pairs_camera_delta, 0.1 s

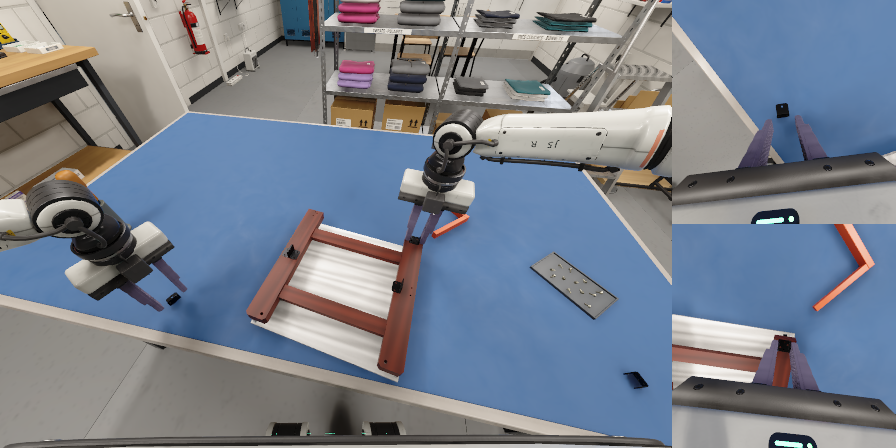R 192 28 576, -1 66 75, 94 25 -21, 23. L -355 151 511, 0 66 75, 58 -61 54, 41. Base. Camera 527, 0 -66 -75

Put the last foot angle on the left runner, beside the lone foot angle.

R: position x=+0 y=+1 z=+1 grip=-23 | L: position x=+0 y=+2 z=+2 | base forward=+0 left=+0 turn_left=+0.0
